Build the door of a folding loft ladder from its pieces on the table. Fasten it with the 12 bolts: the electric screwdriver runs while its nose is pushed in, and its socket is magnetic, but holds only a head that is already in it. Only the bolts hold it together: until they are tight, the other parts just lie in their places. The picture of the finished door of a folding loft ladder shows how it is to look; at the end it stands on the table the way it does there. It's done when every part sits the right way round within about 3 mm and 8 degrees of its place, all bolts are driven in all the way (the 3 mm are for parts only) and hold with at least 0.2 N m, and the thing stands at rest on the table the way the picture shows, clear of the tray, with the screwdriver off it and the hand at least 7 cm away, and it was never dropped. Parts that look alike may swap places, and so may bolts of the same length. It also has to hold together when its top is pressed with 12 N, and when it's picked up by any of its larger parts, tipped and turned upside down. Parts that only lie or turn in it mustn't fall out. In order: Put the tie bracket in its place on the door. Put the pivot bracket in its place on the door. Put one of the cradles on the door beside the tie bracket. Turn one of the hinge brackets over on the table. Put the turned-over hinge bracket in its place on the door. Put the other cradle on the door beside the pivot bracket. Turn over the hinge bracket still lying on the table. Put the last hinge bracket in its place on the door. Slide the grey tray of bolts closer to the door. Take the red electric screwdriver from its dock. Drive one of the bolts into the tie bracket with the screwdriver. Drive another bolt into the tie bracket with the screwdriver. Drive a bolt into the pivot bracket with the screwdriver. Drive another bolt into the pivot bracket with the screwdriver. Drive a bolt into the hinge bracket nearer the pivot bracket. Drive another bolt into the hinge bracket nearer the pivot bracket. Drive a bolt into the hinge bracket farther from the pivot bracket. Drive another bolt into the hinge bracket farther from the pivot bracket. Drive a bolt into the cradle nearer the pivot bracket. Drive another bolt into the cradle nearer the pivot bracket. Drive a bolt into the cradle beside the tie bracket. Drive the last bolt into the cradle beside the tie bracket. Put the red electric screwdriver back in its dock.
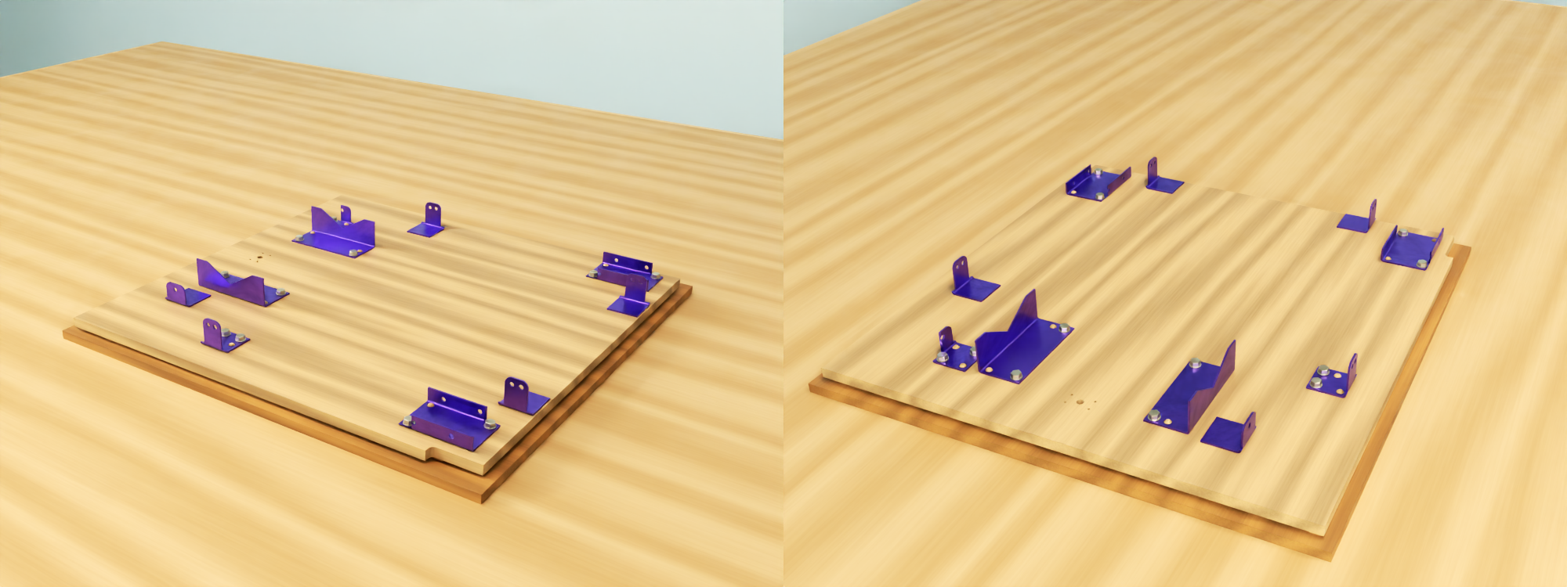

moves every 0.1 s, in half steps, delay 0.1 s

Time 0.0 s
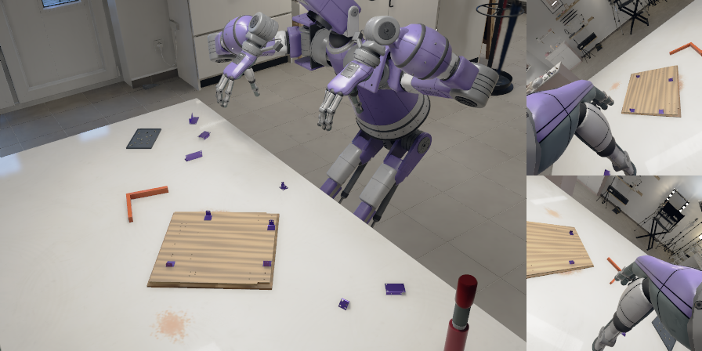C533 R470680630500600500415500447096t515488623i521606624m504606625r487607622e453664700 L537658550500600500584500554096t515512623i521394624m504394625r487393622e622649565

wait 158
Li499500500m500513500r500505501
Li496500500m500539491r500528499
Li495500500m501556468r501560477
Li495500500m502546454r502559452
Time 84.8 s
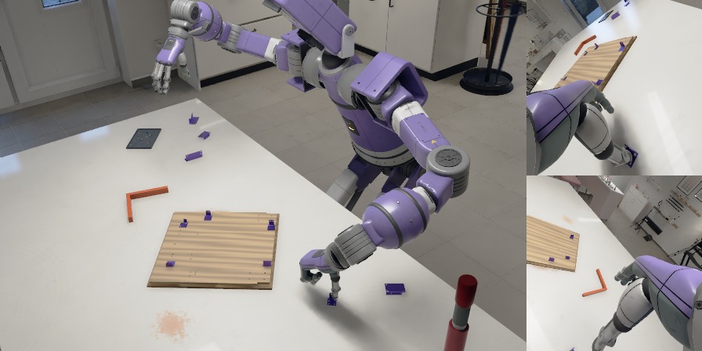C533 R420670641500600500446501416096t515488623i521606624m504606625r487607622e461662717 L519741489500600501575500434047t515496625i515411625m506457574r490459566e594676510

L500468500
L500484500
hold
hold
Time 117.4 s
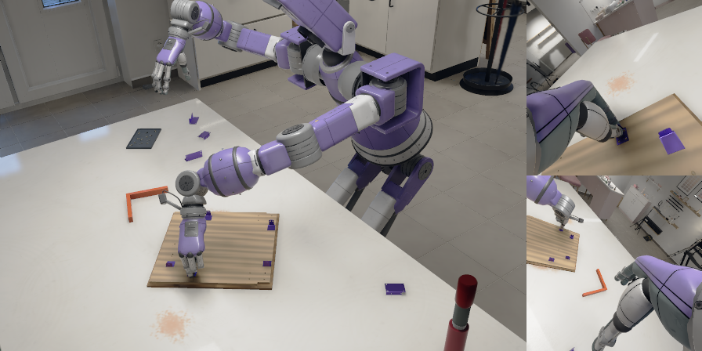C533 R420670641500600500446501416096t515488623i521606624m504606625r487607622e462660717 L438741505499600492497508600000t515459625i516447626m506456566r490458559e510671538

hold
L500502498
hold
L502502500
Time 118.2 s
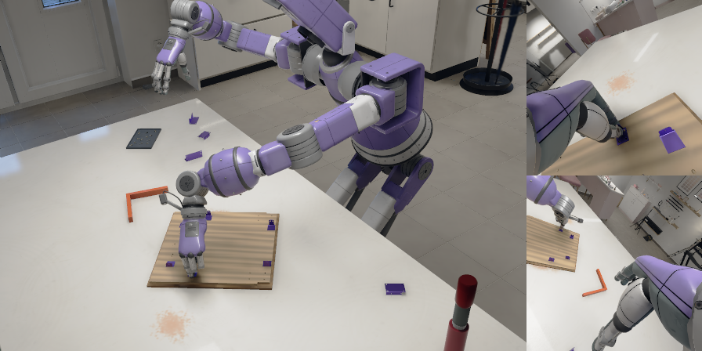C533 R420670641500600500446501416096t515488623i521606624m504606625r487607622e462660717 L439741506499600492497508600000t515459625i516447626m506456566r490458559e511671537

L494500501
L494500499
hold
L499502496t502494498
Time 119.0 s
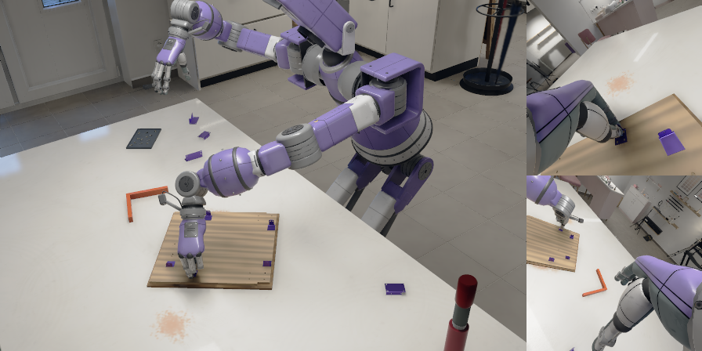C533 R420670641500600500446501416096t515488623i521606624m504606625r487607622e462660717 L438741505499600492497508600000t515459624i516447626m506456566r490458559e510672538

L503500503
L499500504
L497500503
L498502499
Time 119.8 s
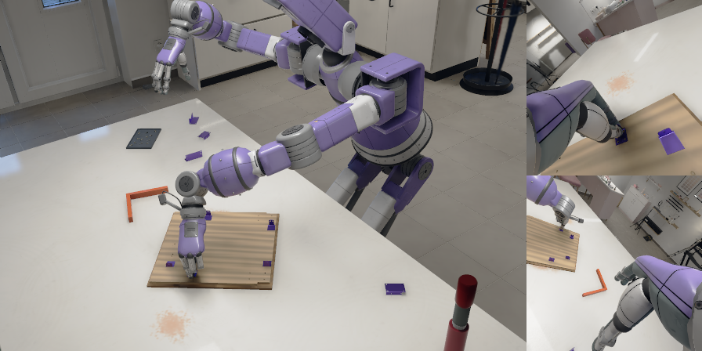C533 R420670641500600500446501416096t515488623i521606624m504606625r487607622e462660717 L438741505499600492497508600000t515459624i516447626m506456566r490458559e510672538

hold
hold
hold
hold
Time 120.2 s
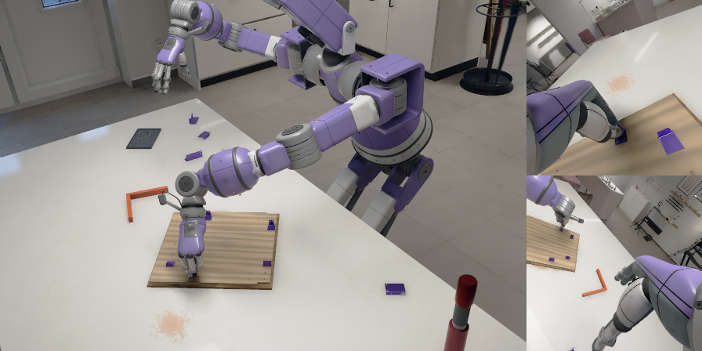C533 R420670641500600500446501416096t515488623i521606624m504606625r487607622e462660717 L438741505499600492497508600000t515458624i516447626m506456566r490458559e510672538

hold
Lt503494499
hold
hold
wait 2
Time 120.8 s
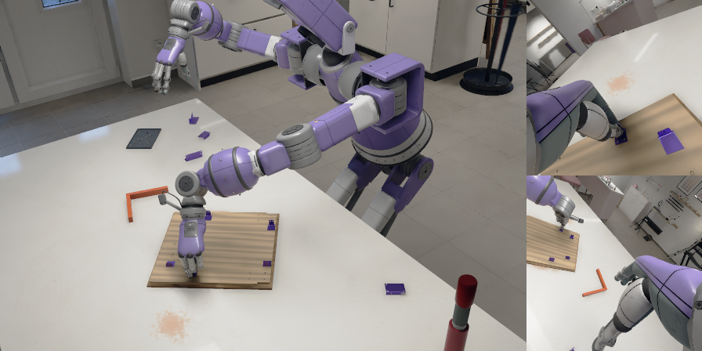C533 R420670641500600500446501416096t515488623i521606624m504606625r487607622e462660717 L438741505499600492497508600000t515458625i516447626m506456566r490458559e510672538

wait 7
Lt502497499i501504499
Lt499500500i500501500
Lt500501500i500499500
Lt500502500i500499499
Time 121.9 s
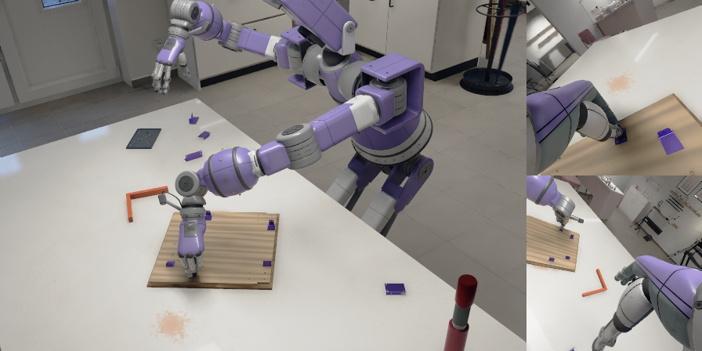C533 R420670641500600500446501416096t515488623i521606624m504606625r487607622e462660717 L438741505499600492497508600000t514459625i516446626m506456566r490458559e510672538

Lt501503500i500498499
Lt501504500i500497500
Lt501510500i499492500m500500502r500501503
Lt501511500i499494500r500501505
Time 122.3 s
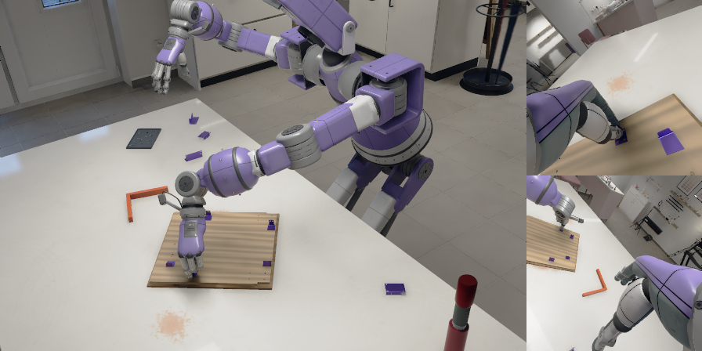C533 R420670641500600500446501416096t515488623i521606624m504606625r487607622e462660717 L438741505499600492497508600000t514461624i516444625m507456566r490458559e510672538

Lt501510500m500500502r500501505
Lt500507500m500500502r500500504
L502496500t500503500m500500506r500500502
L502490500t499500500
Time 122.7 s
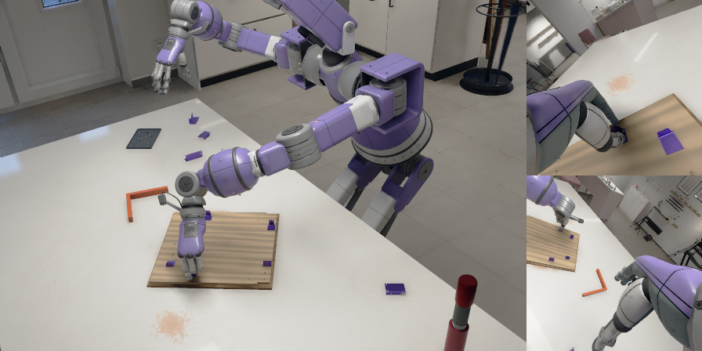C533 R420670641500600500446501416096t515488623i521606624m504606625r487607622e462660717 L438741505499600492497508600009t515471624i516438625m507456569r490460565e510672538

L500476500t500497500r500500501e501478494
L500458500
L500448500t500497500
L500450500
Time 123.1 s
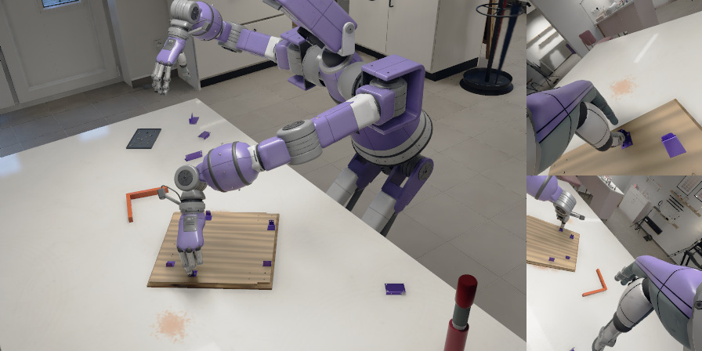C533 R420670641500600500446501416096t515488623i521606624m504606625r487607622e462661717 L438735505499600492497508600007t515469624i515438625m507456574r490460566e511668537

L500470500
L500486500
hold
hold
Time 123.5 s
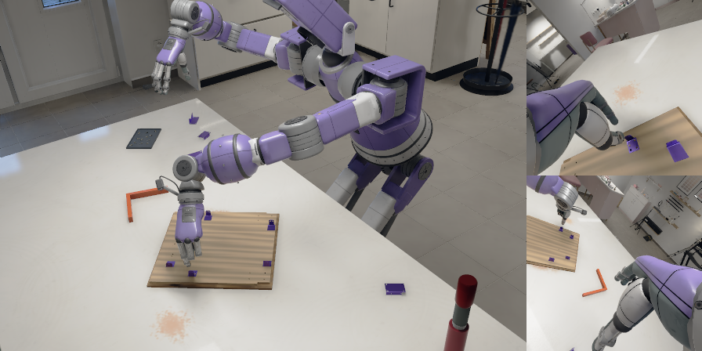C533 R420670641500600500446501416096t515488623i521606624m504606625r487607622e462661717 L438729505499600492497508600005t515468624i515438625m507456574r490460566e512664535

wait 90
Ri499500500m500496500
Ri498500500m500476497r500484501
Ri496500500m501449480r500456492
Ri495500500m502445456r502438465
Rm502466457r503452448
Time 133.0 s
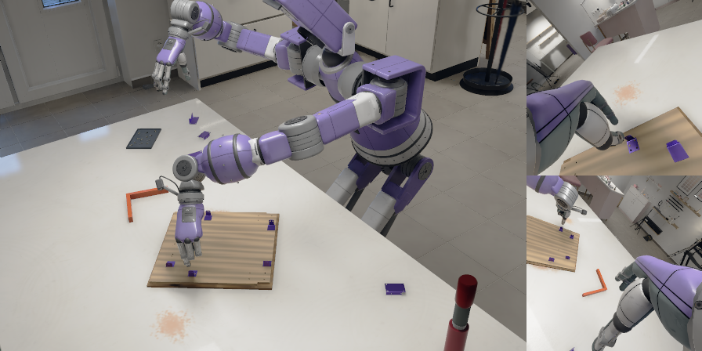C533 R420670641500600500446501416089t515488623i519606624m504579621r487587622e462661717 L438729505499600492497508600005t515468624i515438625m507456574r490459566e512664535

Rm501488473r502478457
hold
Rm500499495r500499494
Rr500501496
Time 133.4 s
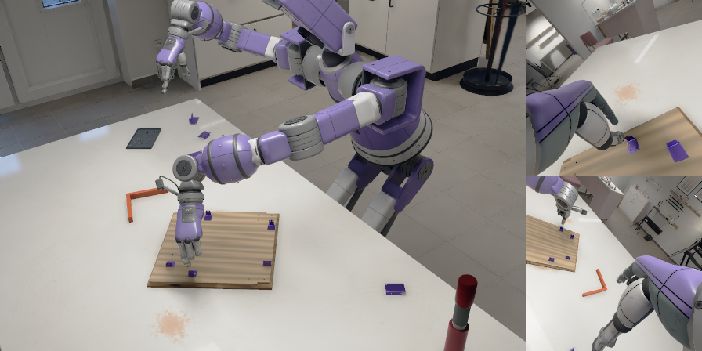C533 R420670641500600500446501416071t515488623i515604624m506544578r490539570e462661717 L438729505499600492497508600005t515468624i515438625m507456574r490459566e512664535

Ri500499500
R500508502500496500500t500506501i500494501 L506494499500502500500
R503520503500490500500t500511502i500489501 L516484498500506500500
R506540507500478500500t500512501i500491500 L530470497500510498500
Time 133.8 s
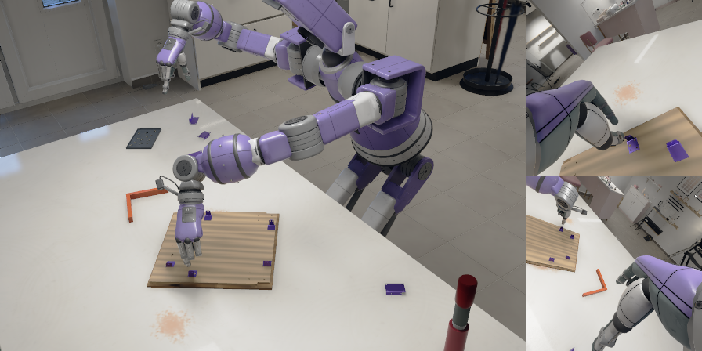C533 R420671641500600500447501415067t515489623i515599626m506544575r490540566e462661717 L439729505499600492498508600005t515468624i515438625m507456574r490460566e512664534

R511562510500466500500t500511500 L545456498501512498500e550454451
R509584514500454500500t500503500i500500499 L558440495504516499500
R510600516500446500500t500503500i500499500 L571426496504522499500
R510608518500442500500t500507500i500494500m500500499r500500499 L577420496503524497500
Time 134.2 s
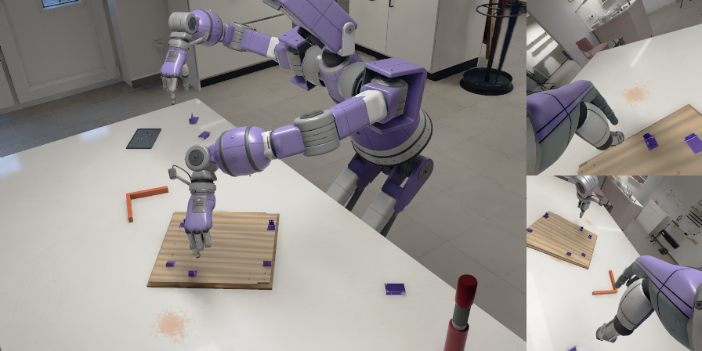C533 R422683643500600501468501405049t515503624i515590626m506544575r490540566e466662722 L447720505499600493507507599005t515468624i515438625m507456574r490459566e523655524

R511612520500442500500t500516500i500485500m500500497r500500497 L580422498503524497500e596446455
R511616522500442500500t501524498i501477498 L582422498503524497500
R513610520500444500500t500495500i500506500m500500501r500500501 L582424498503524497500
R512600516500448500500 L581424496503524497500
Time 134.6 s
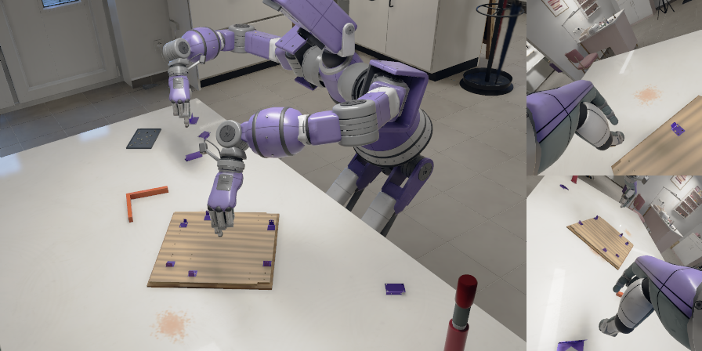C533 R424707648500600501510501400028t515517624i516576626m506544572r490540564e468665724 L464704505499600494524506597005t515468624i515438625m507456574r490459566e544644514

R509590514500454500500i499516500 L582428498503526497500e604478480
R507570511500464500500 L586432499503528497500e607498483
R504548507500476502500 L588434498503528497500
R503528505500486502500 L593438495503528497500e604534490
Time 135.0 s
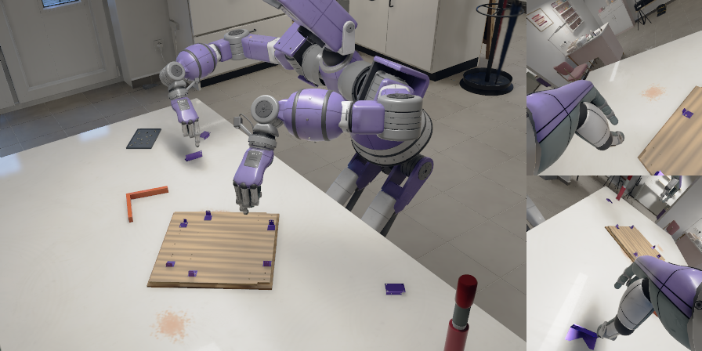C533 R426725650501600500542500409047t515505625i515589626m506544574r490540566e465670720 L481688504498600496542504591005t515468624i515438625m507456574r490459566e566640509

R500508502 L593432495503528497500e598540496
L588440492503526497500
L577452495503524497500e570532508
L556462495503518497500
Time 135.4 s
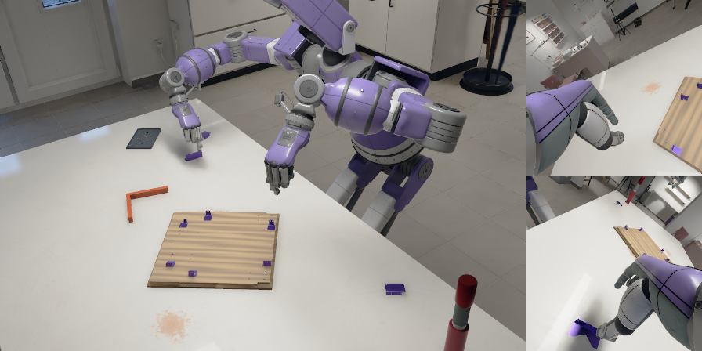C533 R426729651500600500547500412048t515504625i515589625m506544574r490540566e465671719 L500675504499600498559502581005t515468624i515438625m507456574r490459566e587647509

L538474497501512498500
L520484497502508500500
L508494500
L502500500
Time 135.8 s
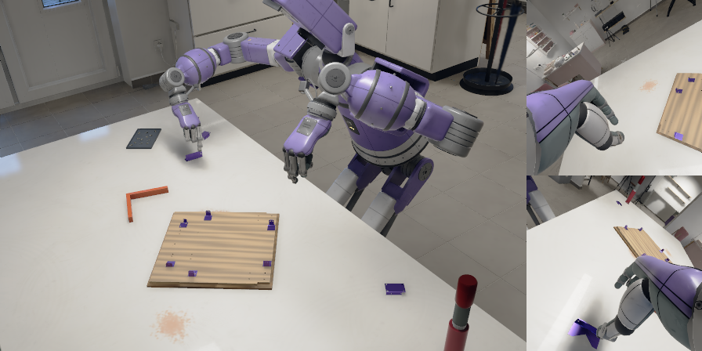C533 R426729651500600500547501412048t515504625i515589625m506544574r490540566e465672720 L509669503499600499567501574005t515468624i515438625m507456574r490459566e595651510

hold
hold
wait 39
R500502500
R500512500
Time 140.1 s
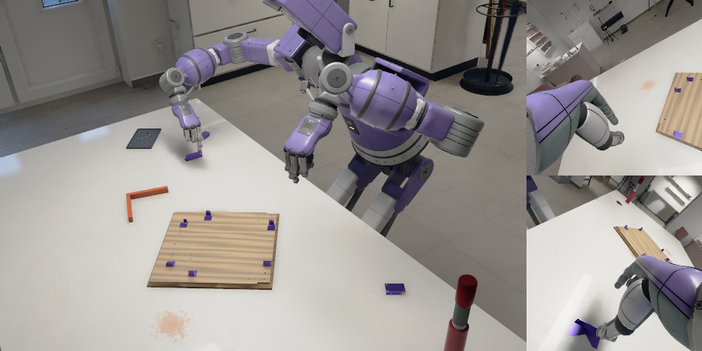C533 R426729651500600500547501412048t515504625i515589625m506544574r490540566e465672720 L509669503500600500567500574005t515468624i515438625m507456574r490459566e595651510

R500524500
R500540500501498498500
R502550500
R501546498
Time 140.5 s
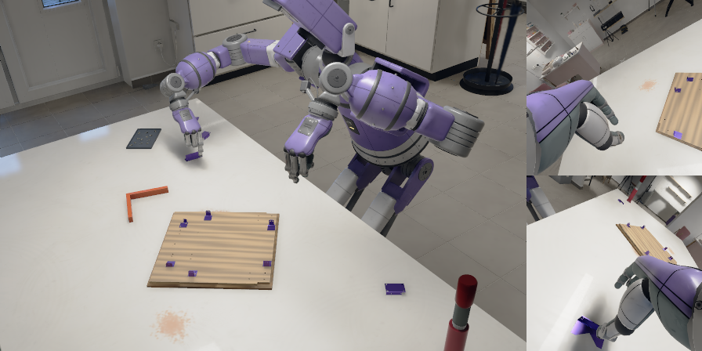C533 R426735651501600501548501412048t515504625i515589625m506544574r490540566e464673719 L509669503500600500567500574005t515468624i515438625m507456574r490459566e595651510

R501534498
R500522498
R501516498
R504508493e498494499
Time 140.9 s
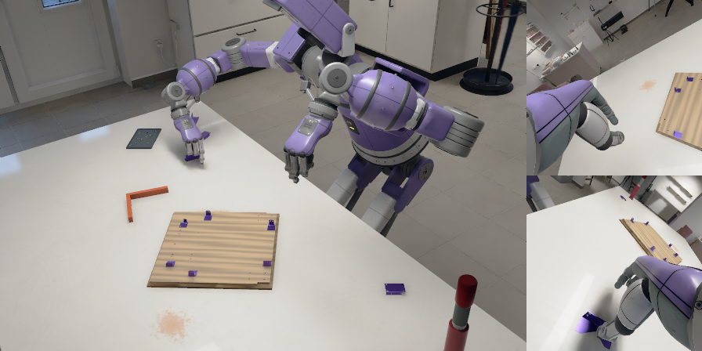C533 R426741651501600501548501412048t515504625i515589625m506544574r490540566e463676718 L509669503500600500567500574005t515468624i515438625m507456574r490459566e595651510

R507502488
R507498484
R509500484
R509498484
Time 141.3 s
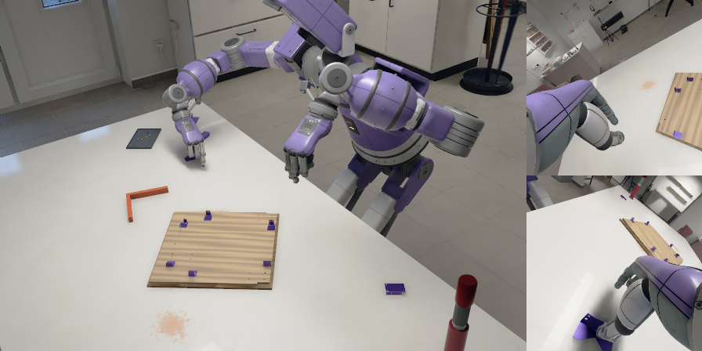C533 R428742648501600501548501412048t515504625i515589625m506544574r490540566e463676717 L509669503500600500567500574005t515468624i515438625m507456574r490459566e595651510

R507490484
R504472489
R501458496
R500460500
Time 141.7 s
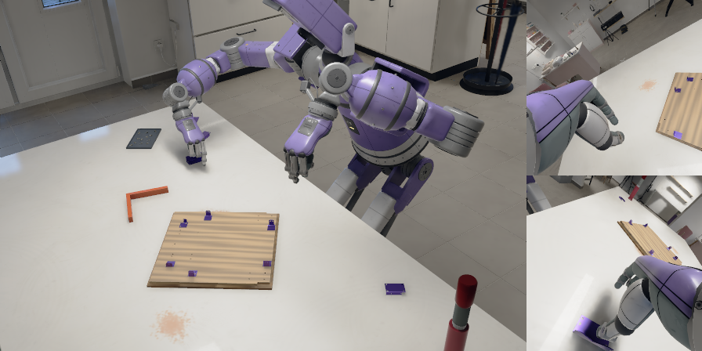C533 R429738645501600501548501412048t515504625i515589625m506544574r490540566e462676717 L509669503500600500567500574005t515468624i515438625m507456574r490459566e595651510

R500470500
R500484500
R500494500
hold
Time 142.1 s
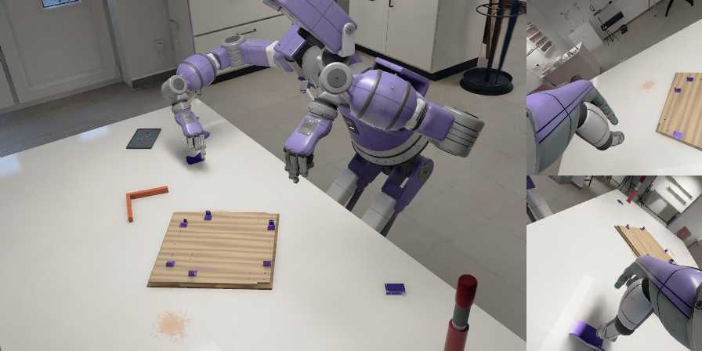C533 R429733645501600501548501412048t515504625i515589625m506544574r490540566e463674717 L509669503500600500567500574005t515468624i515438625m507456574r490459566e595651510

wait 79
Rt500499500
R499500502t500505500i500494500
R497498505500502500500t500511500i500489500
R496498507i500488500
R492496510498502500500t500510500i500488500
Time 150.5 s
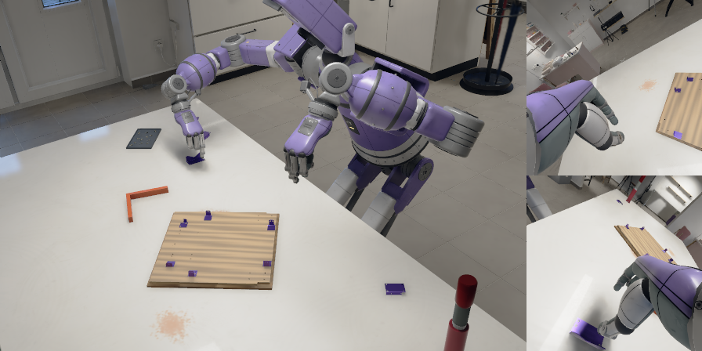C533 R429733646501600501547501412037t515511625i515582626m506544574r490540566e463674718 L509669503500600500567500574005t515468624i515438625m507456574r490459566e595651510

R489496515498504500500t500509500i500488500
R488496519498506499500t500509500i500488500
R487496522t500509500i500494500
R485496522498504499500t500500499
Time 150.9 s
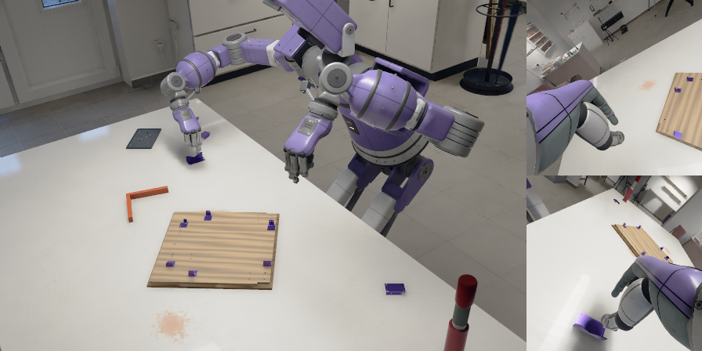C533 R426732649501600499545499410019t515522625i515567626m506544574r490540566e464673719 L509669503500600500567500574005t515468624i515438625m507456574r490459566e595651510

R485496522498506499500t501511497i502487496m500500498r500500499
R485498522498506500500t502523493i504474491m500500497r500500497
R486500520498504500500t503534488i506467485m500500497
R490502517498504499500i504478489m500500497r500500497
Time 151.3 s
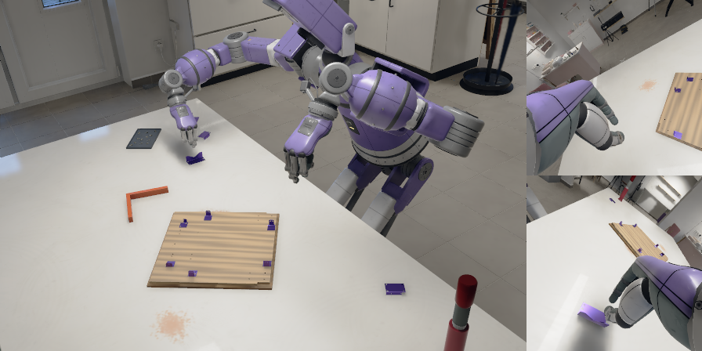C533 R423731654501600498541497409000t517538621i518549620m506544572r490540564e465672720 L509669503500600500567500574005t515468624i515438625m507456574r490459566e595651510

R491502514t498491504i497516506m500500502r500500503
R494502510500502500500i497516505
R495500505
Rt500495501m500500501
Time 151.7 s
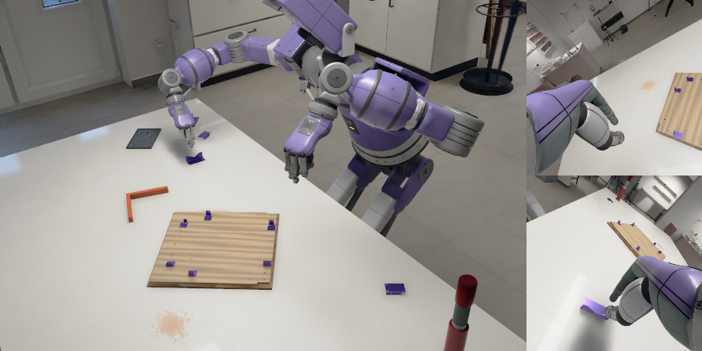C533 R422732656502600497540496408005t515532624i516561625m506544573r490540566e465672721 L509669503500600500567500574005t515468624i515438625m507456574r490459566e595651510

hold
hold
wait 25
R500504500
R502510500
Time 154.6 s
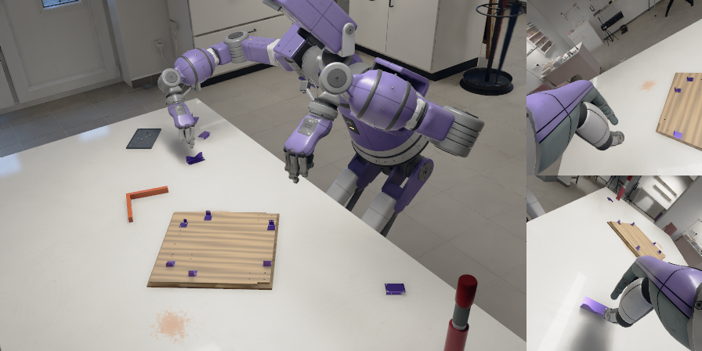C533 R421732657502600497540496408009t515529624i515563625m506544574r490540566e465672721 L509669503500600500567500574005t515468624i515438625m507456574r490459566e595651510

R502522500
R500534498
R498540499
R500544500500502500500
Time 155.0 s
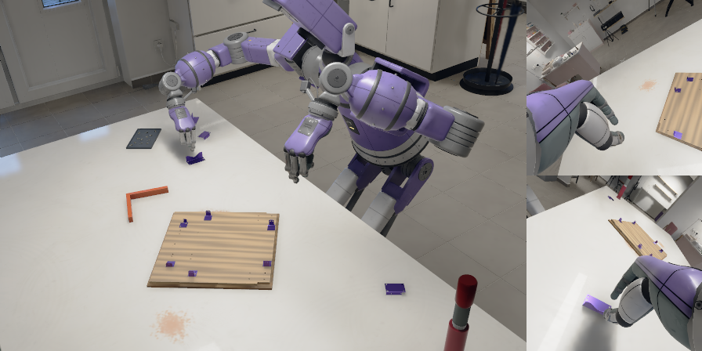C533 R421736656502600497540496408009t515529624i515563625m506544574r490540566e465673720 L509669503500600500567500574005t515468624i515438625m507456574r490459566e595651510

R500540500
R500532500
R502522500
R500514500
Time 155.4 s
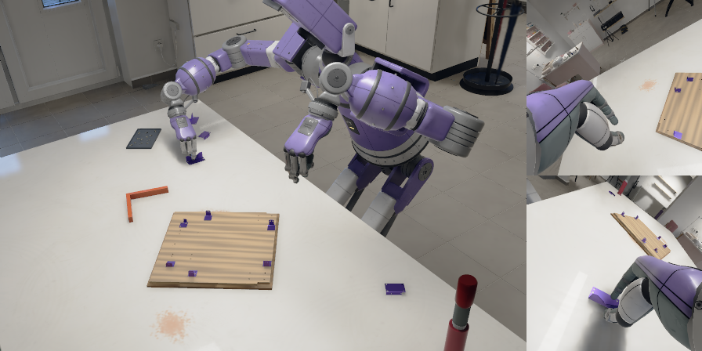C533 R421744656502600497539496408009t515529624i515563625m506544574r490540566e464676719 L509669503500600500567500574005t515468624i515438625m507456574r490459566e595651510

R500506498
hold
hold
R500504500
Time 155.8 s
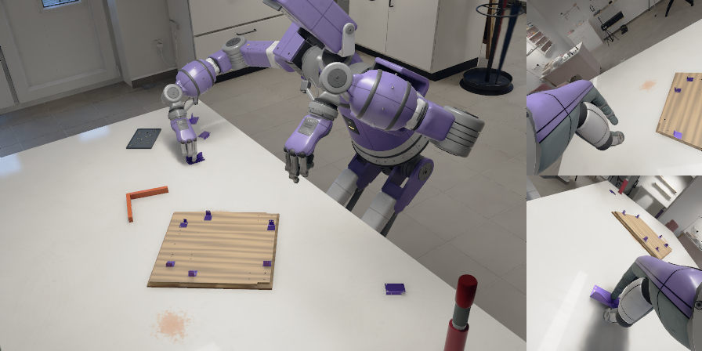C533 R421745656502600497539497408010t516529624i515563625m506544574r490540566e464676718 L510669503500600500567500574005t515468624i515438625m507456574r490459566e595651510

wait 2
R500502500
R500500500t499501500
Rt499505500i500497500
hold
Rt500505500i500496501
Rt500505500i500496501
Rt500505500i500495500
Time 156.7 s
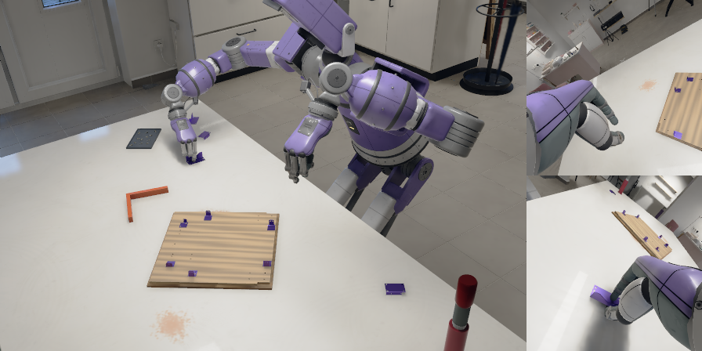C533 R421745656502600497539497408004t515533625i515561625m506544574r490540566e464676718 L509669503500600500567500574005t515468624i515438625m507456574r490459566e595651510

Rt500505500i501493500
Rt500505500i501493499
Rt500505500i501494499
Rt500505498i501493498r500500499
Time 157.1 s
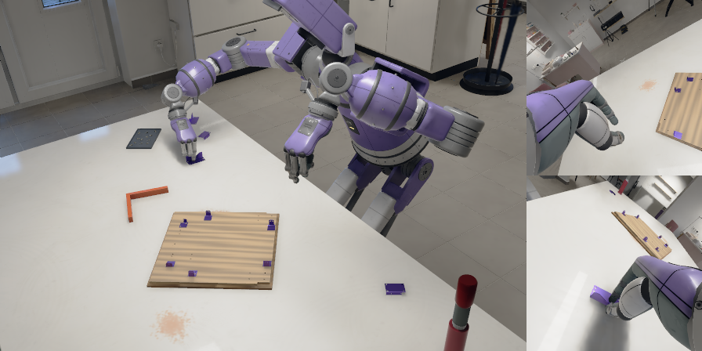C533 R421745656502600497539496408000t515539625i516554626m506544574r490540566e464676718 L509669503500600500567500574005t515468624i515438625m507456574r490459566e595651510

Rt501507498i501493498m500500497r500500497
hold
Rt501507498i501493498m500500497r500500497
Rm500500497r500500497
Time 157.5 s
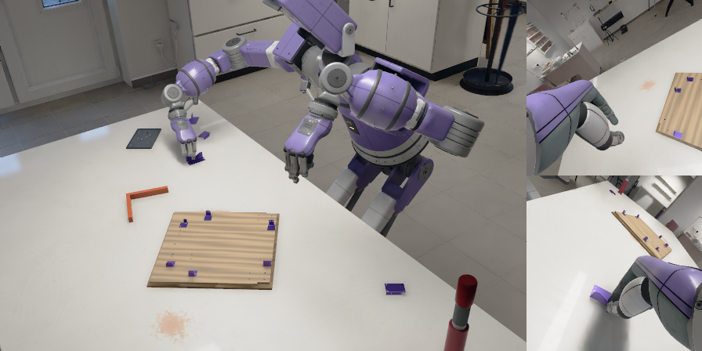C533 R421745656502600497539496408000t515540625i516552626m506544571r490540564e464676718 L509669503500600500567500574005t515468624i515438625m507456574r490459566e595651510

Rm500500497
R500496500m500500497r500501497
R498488500m500500497
R498472500
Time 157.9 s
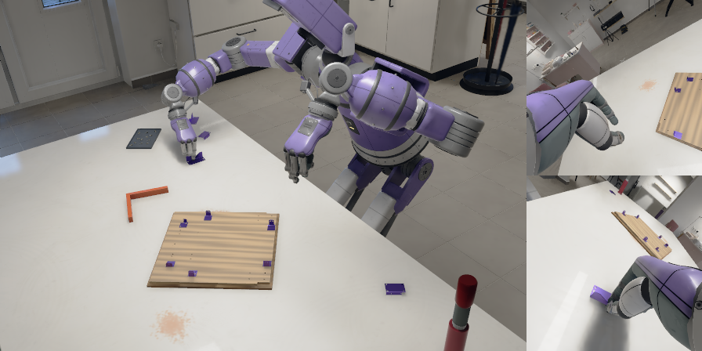C533 R421745656502600497539496408000t515540625i517552626m506544568r490541560e464676719 L509669503500600500567500574005t515468624i515438625m507456574r490459566e595651510

R500456502
R500454500
R500460500
R500478500
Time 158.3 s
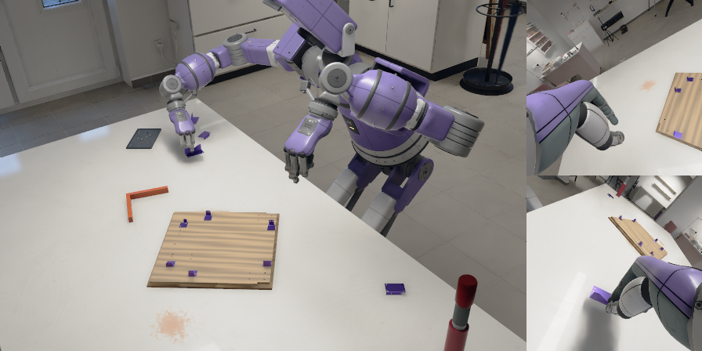C533 R421736656502600497539497408000t515540625i517552626m506544566r490541559e465674720 L509669503500600500567500574005t515468624i515438625m507456574r490459566e595651510

hold
hold
hold
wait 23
Ri501494498
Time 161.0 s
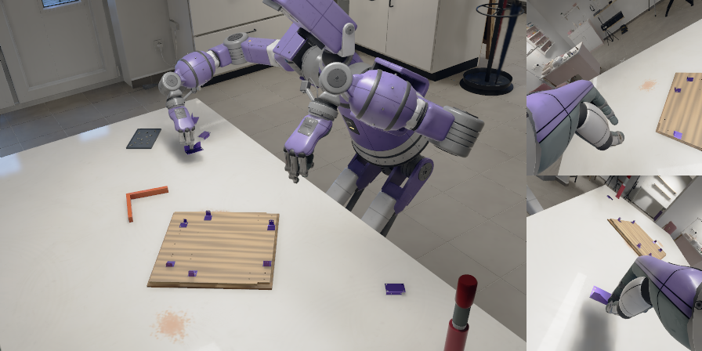C533 R421735656502600497539496408000t515540625i517552626m506544566r490541559e465673720 L509669503500600500567500574005t515468624i515438625m507456574r490459566e595651510

hold
hold
hold
Ri501496499
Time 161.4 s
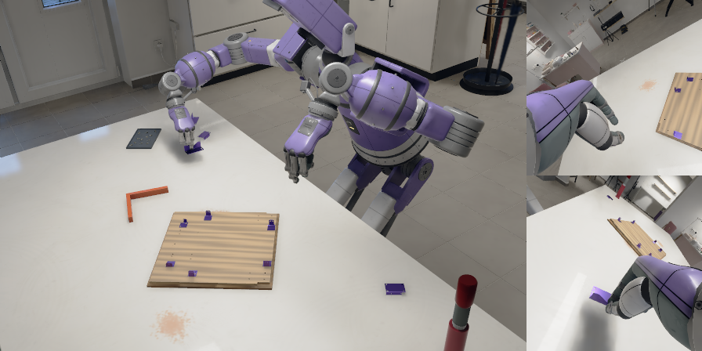C533 R421735656502600497539496408000t515539625i517551625m506544566r490541559e465673720 L509669503500600500567500574005t515468624i515438625m507456574r490459566e595651510

hold
hold
hold
Ri500495498
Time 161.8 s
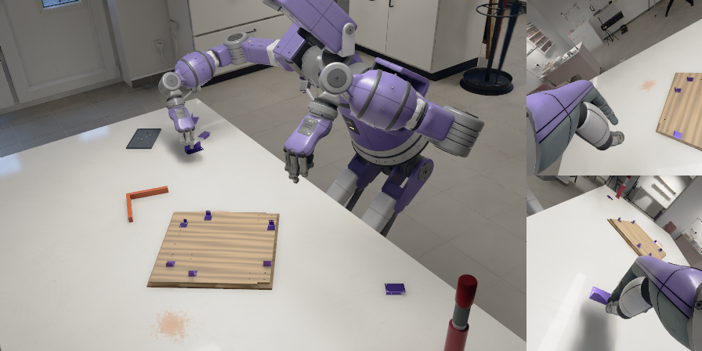C533 R421735656502600497539496408000t515540625i517552626m506544566r490541559e465673720 L509669503500600500567500574005t515468624i515438625m507456574r490459566e595651510

Rt502507497
Rt502507498i501494498
hold
hold
